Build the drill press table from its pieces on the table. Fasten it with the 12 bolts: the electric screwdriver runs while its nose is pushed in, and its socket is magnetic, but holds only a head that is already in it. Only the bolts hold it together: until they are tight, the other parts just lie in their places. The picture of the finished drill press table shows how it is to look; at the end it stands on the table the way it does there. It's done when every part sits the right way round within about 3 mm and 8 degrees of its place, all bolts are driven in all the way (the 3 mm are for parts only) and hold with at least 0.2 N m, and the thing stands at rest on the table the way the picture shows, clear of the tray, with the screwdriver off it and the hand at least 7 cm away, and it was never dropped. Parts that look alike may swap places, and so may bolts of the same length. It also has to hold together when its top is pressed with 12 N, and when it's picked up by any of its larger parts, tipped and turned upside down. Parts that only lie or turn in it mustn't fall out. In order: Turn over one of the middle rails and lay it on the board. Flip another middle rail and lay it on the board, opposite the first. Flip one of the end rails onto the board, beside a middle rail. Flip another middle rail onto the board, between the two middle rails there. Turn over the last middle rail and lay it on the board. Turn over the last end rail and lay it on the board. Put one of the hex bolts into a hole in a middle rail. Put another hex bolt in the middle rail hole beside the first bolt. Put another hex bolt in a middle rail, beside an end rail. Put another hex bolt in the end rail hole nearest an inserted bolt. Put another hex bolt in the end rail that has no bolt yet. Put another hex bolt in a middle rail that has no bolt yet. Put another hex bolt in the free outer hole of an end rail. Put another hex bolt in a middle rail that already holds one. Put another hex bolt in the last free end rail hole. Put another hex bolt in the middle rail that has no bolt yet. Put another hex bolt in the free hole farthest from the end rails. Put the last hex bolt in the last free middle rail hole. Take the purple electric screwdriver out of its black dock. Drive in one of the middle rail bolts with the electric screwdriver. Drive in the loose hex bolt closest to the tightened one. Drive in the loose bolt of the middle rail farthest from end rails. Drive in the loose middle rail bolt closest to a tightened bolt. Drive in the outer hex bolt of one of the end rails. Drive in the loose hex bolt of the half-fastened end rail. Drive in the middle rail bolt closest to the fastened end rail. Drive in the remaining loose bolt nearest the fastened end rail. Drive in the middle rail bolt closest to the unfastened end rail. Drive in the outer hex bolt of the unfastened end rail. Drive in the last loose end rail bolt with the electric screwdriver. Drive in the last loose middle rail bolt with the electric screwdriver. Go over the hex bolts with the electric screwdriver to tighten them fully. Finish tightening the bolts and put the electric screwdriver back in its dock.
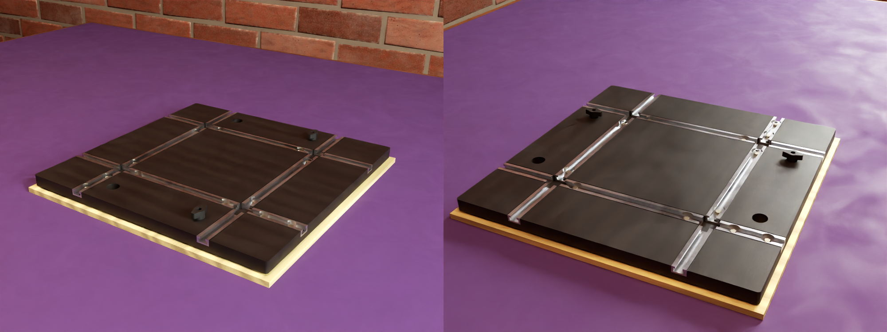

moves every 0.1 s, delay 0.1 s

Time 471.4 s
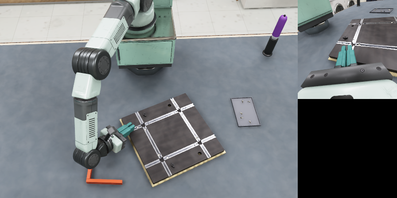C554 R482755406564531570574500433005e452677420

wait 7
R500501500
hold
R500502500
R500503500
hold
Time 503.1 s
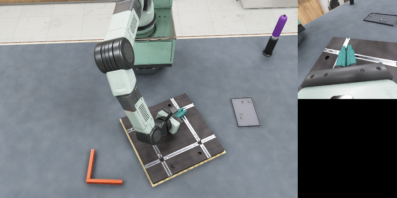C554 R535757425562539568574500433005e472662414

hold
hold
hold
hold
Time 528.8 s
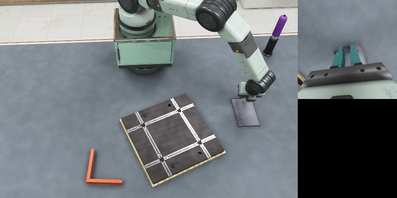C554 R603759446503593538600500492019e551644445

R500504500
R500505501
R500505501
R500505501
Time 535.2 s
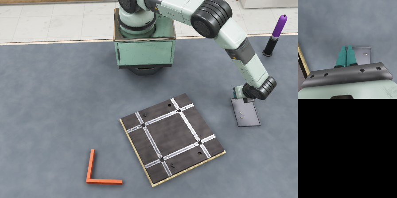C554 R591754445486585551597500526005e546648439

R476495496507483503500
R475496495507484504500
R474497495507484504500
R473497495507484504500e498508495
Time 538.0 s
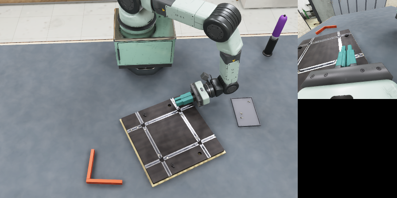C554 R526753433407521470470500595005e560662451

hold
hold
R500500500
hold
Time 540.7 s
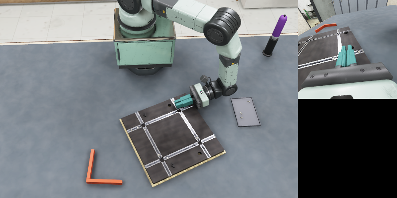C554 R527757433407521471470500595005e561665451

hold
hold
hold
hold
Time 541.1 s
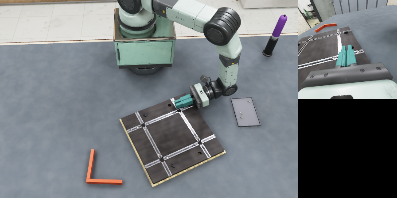C554 R527757433407521471470500595005e561665451

R500500500500500500516
hold
hold
hold
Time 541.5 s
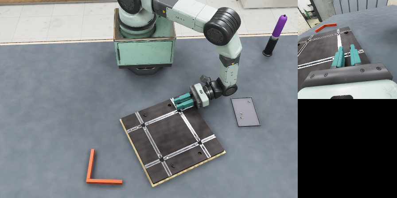C554 R527757433407521471470500595021e561665451

hold
hold
hold
hold
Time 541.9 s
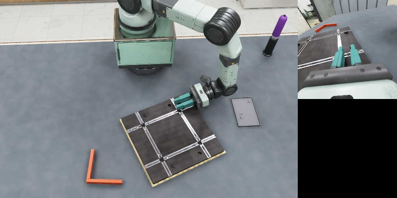C554 R527757433407521471470500595021e561665451

hold
hold
hold
hold
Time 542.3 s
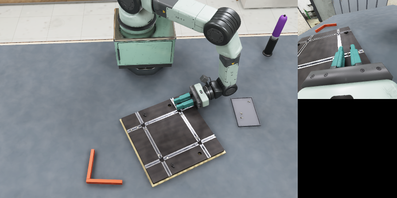C554 R527757433407521471470500595021e561665451

hold
hold
hold
hold
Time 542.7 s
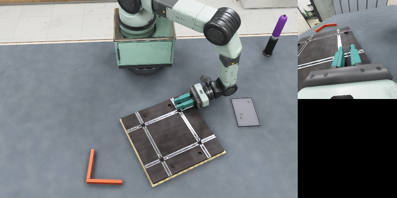C554 R527757433407521471470500595021e561665451

hold
hold
hold
hold
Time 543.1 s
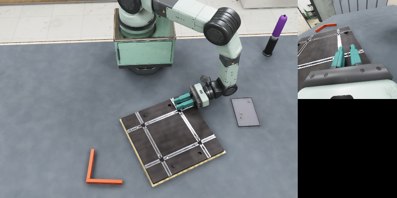C554 R527757433407521471470500595021e561665451

hold
hold
hold
hold
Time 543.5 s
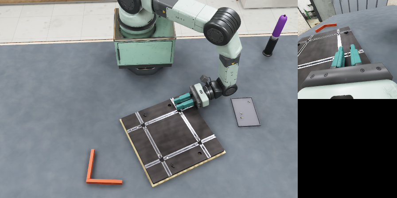C554 R527757433407521471470500595021e561665451

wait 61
R500499500500500500503
R500495500500500499500
R502491499501500497500
R508489498502501493495
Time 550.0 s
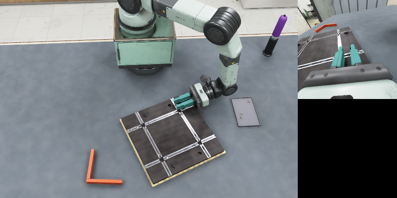C554 R527755433407522471470500595024e560662451

R515490498503502489500
R525493496504503486500
R533496494505504484500
R538498492505504483500
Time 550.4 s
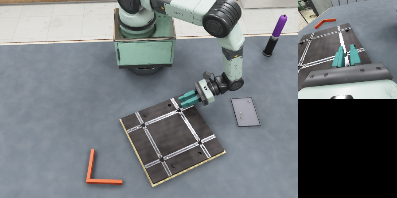C554 R535751431412540475473500596019e556651449

R540500492504503484500
R542500491504503483500
R542500491504503483500
R543501492503503483500
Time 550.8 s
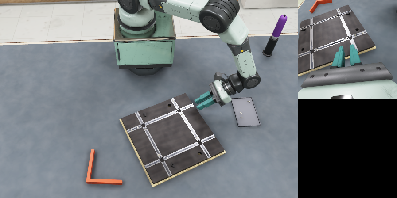C554 R551751428422560482477500597019e554647447

R544503493503503484500
R543503493503503483500
R542503494503503483500
R541503494503503483500
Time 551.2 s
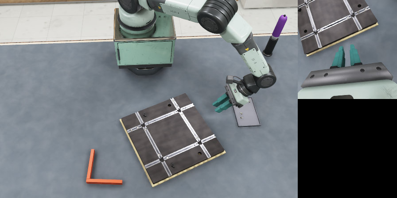C554 R572752425441580490483500599019e552647445

R538505494503503483500e493504491
R534506494502503483500
R529508495502503484500
R520511497502502487500
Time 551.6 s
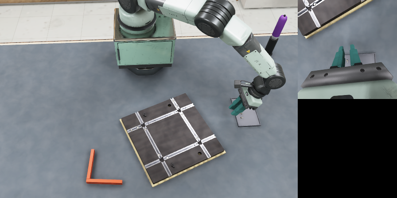C554 R589754422463593495487500599019e549649442

R511512498501502490500
R505511499500501494500
R501509499
R500505500
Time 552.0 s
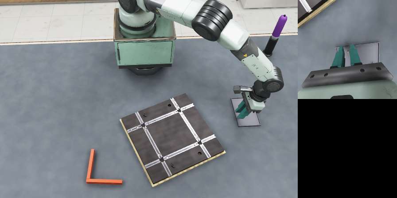C554 R593759421474597497490500599019e548650440

hold
R500500500
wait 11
R500500500500500500490
R500502500
R500503500500501500500
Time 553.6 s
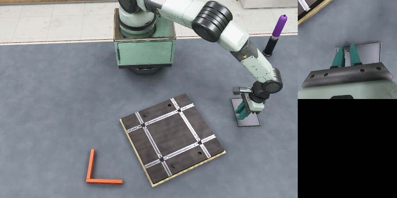C554 R593760421474597497489500599017e548651440

R500504500
R500505500
R500505500
R500504500
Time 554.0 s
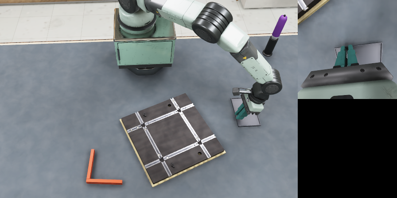C554 R593762421474597497490500600009e549652440

R500503499
R500503499
hold
R500501500
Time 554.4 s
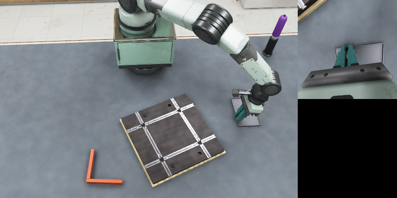C554 R593763421474597497490500600009e549653440

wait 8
R500500500500500500503
R500500500500500500503
R500500500500500500503
R500500500500500500503
R500500500500500500503
R500500500500500500503
R500500500500500500497
hold
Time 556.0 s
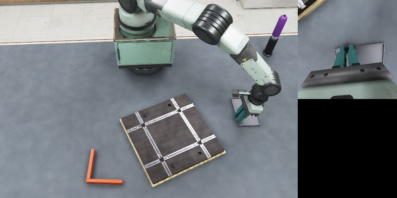C554 R593763421474597497490500600012e549653440

hold
hold
R500500500500500500497
hold
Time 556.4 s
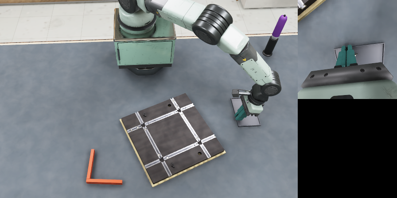C554 R593763421474597497490500600005e549653440

hold
R500500500500500500508
hold
hold
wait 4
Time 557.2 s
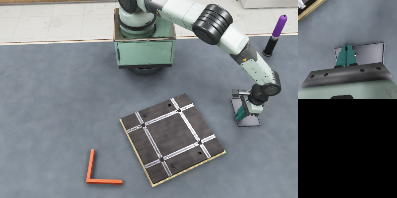C554 R593763421474597497490500600005e549653440

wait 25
R500498500
R499494500
R498489501500498501500
R494485501500494504500
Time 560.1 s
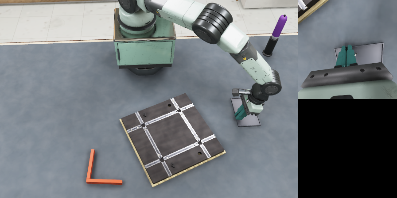C554 R593761421474596497489500599005e548651440

R488485503499490507500
R480486506498487509500
R473488508498485510500
R468490509497485510500
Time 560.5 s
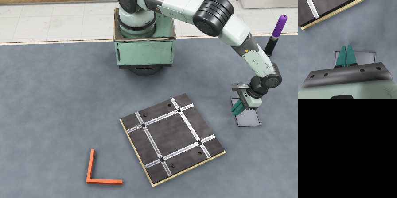C554 R584755423463592489471500596005e548644443

R466492509497485509500e497480507
R465493508496485509500
R464493507495485509500
R463493506495485509500
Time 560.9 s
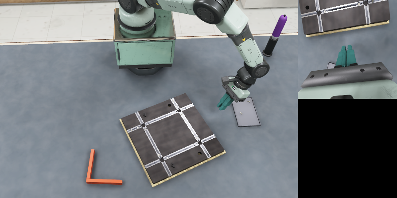C554 R569751427456586473449501586005e548634447

R463493504495486509500
R461494502494486508500
R461496500494486508500e501489510
R461497498494485507500
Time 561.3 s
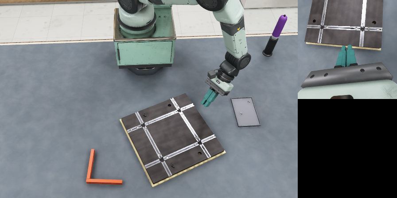C554 R554749428453578458433500575005e548629451

R461498496493485507500
R461499494492485507500
R462499493492486506500
R460498492491486505500
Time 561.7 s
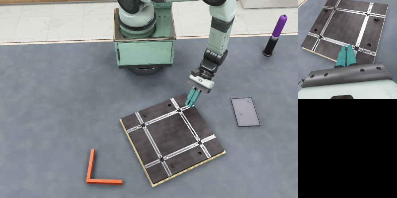C554 R535748425459567438417500555005e551628456

R460497490491485505500
R464498488491485505500
R464500487491485504500
R465501486491485503500
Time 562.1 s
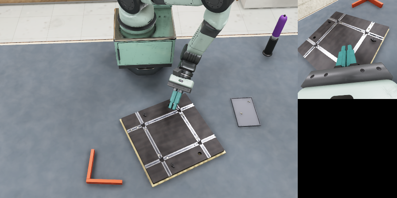C554 R518748420471555422406500535005e555637453

R467502485490485503500
R469503484490485503500
R472504484490485502500
R476505486490485501500
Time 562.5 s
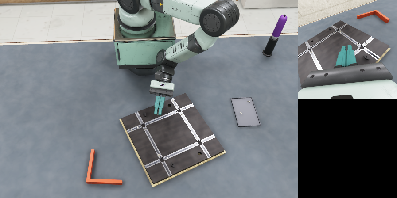C554 R506749414485543411401500516005e555652447

R482506490491486501500
R488508494493489500500e500552501
R493509496495492500500e506543511
R497509498e506528512
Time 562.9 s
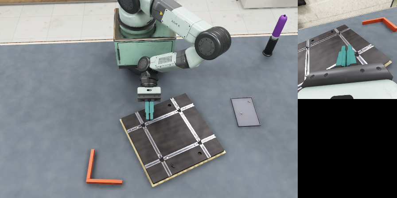C554 R499752410504532405400500496005e555681445

R500508500
R500504500499501500500e503505504
R500501500
R500500500500500500500
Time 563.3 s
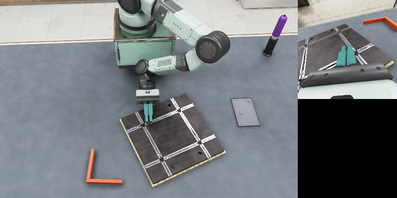C554 R498754410504531405400500496005e556684447

hold
hold
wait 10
R500501500e503503504
R500502500e505506508
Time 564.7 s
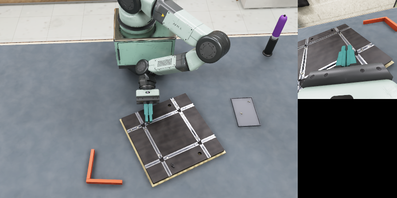C554 R498754410504531405400500495005e556685448

R500502500e506507509
R499502500e505506509
R499502500
R500502500
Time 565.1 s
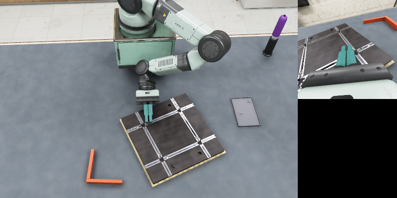C554 R498755410504531405400500495005e558688451

R500502500
R499502500
R499502501
hold
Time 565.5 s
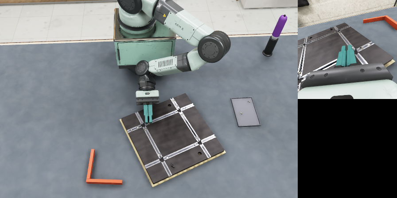C554 R498756410504531405400500495005e558688451

R500501500
hold
hold
hold
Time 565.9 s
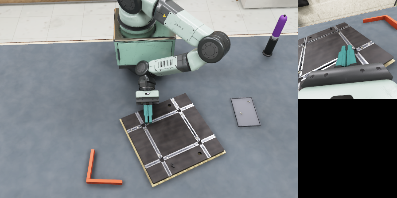C554 R498757410504531405400500495005e558688451

hold
hold
hold
hold
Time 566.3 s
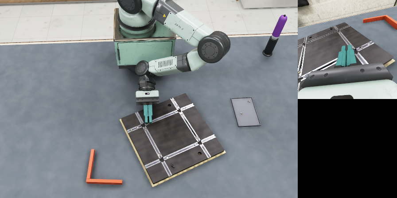C554 R498757410504531405400500495005e558688451

R500500500500500500516
hold
hold
hold
hold
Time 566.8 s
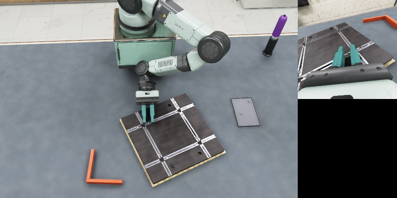C554 R498757410504531405400500495021e558688451

hold
hold
hold
hold
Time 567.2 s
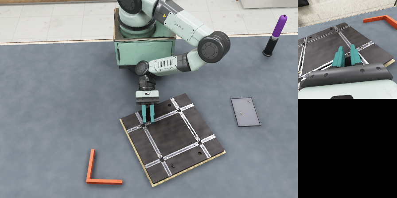C554 R498757410504531405400500495021e558688451

hold
hold
hold
hold
